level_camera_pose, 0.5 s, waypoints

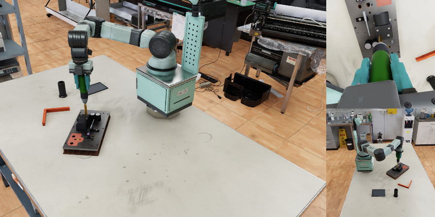R -332 680 1212, 0 100 1, -100 0 3, 34. Camera 933, 3 54 84, 100 -5 0
R417670553500600501400500503034

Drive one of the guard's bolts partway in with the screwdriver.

R417671553500600500400500504025
